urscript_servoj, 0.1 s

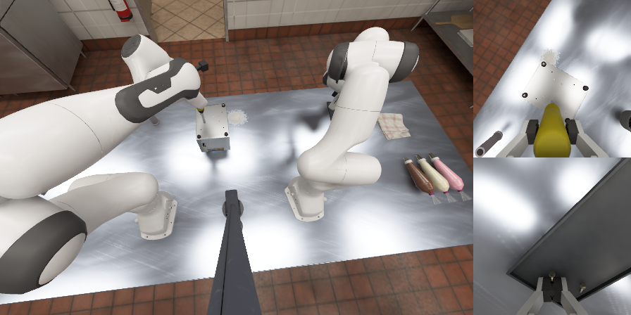R joints -12 42 -21 113 29 30 -91, 556 -697 15, 0 0 -100, -61 79 0, 2. L joints 2 -34 32 152 48 42 -59, 414 94 346, 23 -41 -88, -87 -50 0, 32. Camera -102 -6 889, 39 -4 -92, -11 -99 0
servoj([-0.2036, 0.7372, -0.3736, 1.9643, 0.5069, 0.5322, -1.5848]) # right
rq_move(250) # right
servoj([0.0386, -0.5947, 0.5525, 2.6475, 0.8308, 0.7295, -1.0282]) # left
rq_move(152) # left

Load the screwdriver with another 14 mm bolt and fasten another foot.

servoj([-0.2016, 0.7313, -0.3765, 1.9664, 0.5035, 0.5368, -1.5826]) # right
rq_move(255) # right
servoj([0.0384, -0.5903, 0.5582, 2.6526, 0.8308, 0.7192, -1.0306]) # left
rq_move(255) # left
